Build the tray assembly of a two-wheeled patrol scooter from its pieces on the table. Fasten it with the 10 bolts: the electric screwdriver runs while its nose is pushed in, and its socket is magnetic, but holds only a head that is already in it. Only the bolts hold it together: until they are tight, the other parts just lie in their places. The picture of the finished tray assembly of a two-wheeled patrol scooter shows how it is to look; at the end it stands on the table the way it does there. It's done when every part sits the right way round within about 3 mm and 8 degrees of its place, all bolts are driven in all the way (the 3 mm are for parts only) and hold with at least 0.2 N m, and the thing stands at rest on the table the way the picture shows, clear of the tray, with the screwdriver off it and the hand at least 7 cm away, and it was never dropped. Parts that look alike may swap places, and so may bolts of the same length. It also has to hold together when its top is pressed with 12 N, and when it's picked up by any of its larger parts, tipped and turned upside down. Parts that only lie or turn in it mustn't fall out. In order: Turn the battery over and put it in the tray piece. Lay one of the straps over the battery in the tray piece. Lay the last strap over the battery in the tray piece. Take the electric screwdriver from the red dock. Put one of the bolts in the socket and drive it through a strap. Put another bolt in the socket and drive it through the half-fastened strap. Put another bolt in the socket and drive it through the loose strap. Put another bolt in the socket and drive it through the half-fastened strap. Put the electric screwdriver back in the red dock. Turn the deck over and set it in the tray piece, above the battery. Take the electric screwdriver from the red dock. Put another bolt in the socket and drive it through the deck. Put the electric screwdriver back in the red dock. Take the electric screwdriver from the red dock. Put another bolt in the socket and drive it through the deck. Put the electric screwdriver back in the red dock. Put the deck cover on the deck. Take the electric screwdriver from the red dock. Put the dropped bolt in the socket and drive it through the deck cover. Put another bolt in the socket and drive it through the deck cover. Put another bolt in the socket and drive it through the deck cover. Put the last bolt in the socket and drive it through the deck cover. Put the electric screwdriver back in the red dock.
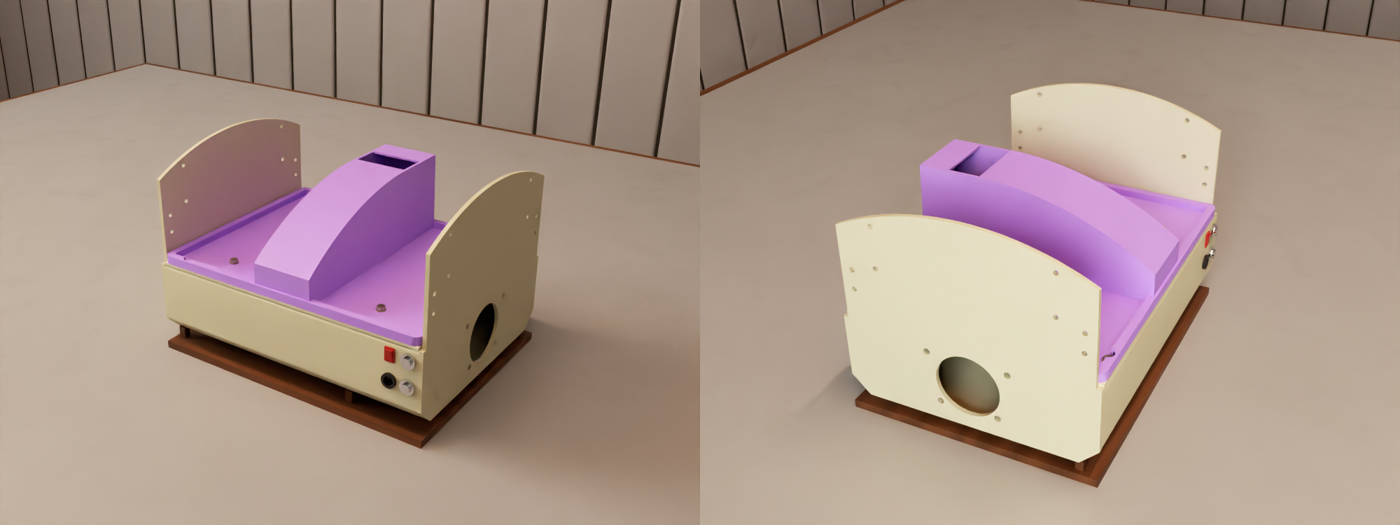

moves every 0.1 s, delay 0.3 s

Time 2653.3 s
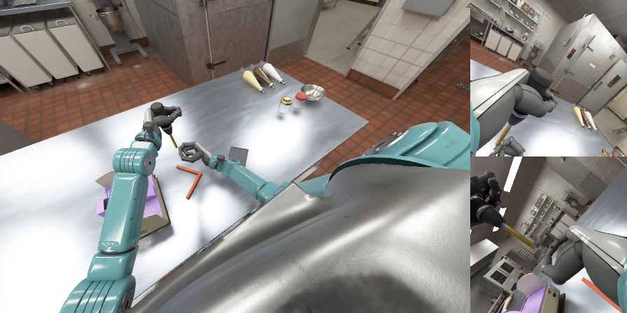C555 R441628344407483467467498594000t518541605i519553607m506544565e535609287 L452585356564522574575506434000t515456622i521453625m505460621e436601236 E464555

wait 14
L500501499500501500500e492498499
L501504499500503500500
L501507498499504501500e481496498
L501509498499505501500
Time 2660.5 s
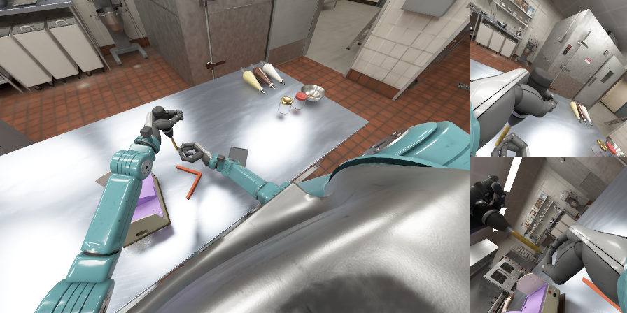C555 R441628344407483467467498594000t518542605i519552606m506544565e535609287 L452588355569522569569506428000t515456622i521453624m505460621e426598235 E464555

hold
hold
hold
hold
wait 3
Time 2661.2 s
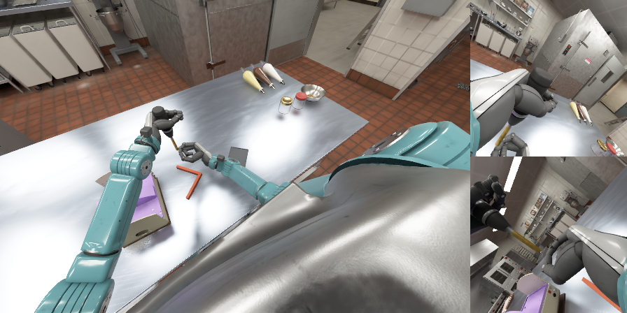C555 R441628344407483467467498594000t518542605i519552606m506544565e535609287 L452588355569522569569506428000t515456622i521453624m505460621e426598235 E464555

hold
hold
hold
hold
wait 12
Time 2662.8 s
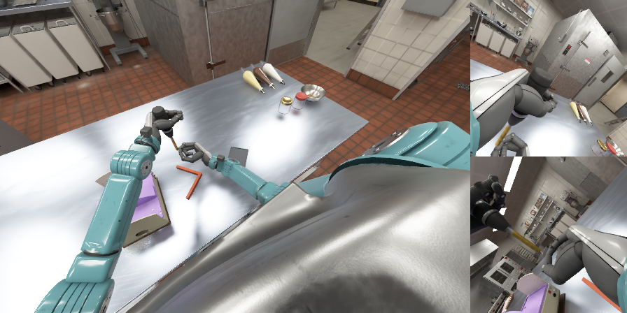C555 R441628344407483467467498594000t518542605i519552606m506544565e535609287 L452588355569522569569506428000t515456622i521453624m505460621e426598235 E464555

hold
hold
hold
Li496534477
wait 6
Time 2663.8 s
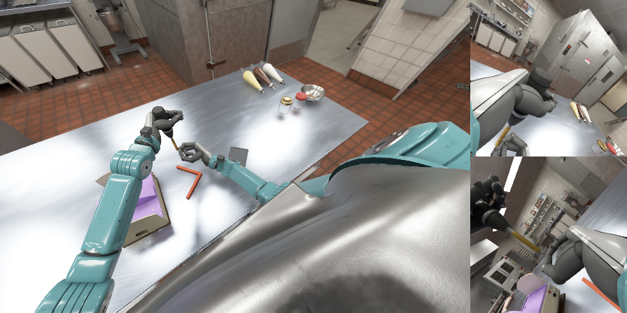C555 R441628344407483467467498594000t518542605i519552606m506544565e535609287 L452588355569522569569506428000t515456622i521452625m505460621e426598235 E464555

hold
hold
hold
hold
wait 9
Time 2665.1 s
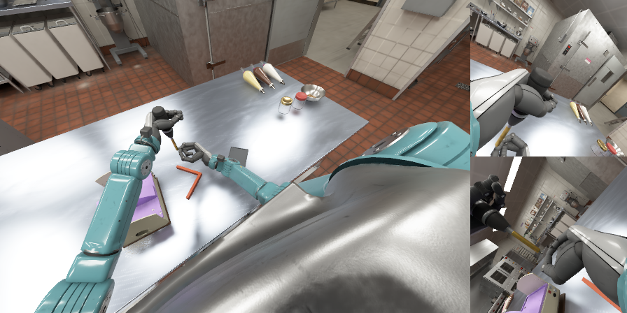C555 R441628344407483467467498594000t518542605i519552606m506544565e535609287 L452588355569522569569506428000t515456622i521452625m505460621e426598235 E464555

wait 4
R506502499t500501500i500499500m500500501 L495498497499499500500
R516505497t500498501i500503501m500500502e515503498 L486497492499497500500
R521500497501500498500t500494501i499506501m500499507e528503499 L476496486500495501500
R518487497502499494500t500493501i499507501m500499505 L467494482500493501500
R513471499504498490500t499495501m500500503e549496514 L461494479500492500500
R508457501505498485500m500500502 L459495478500492500500
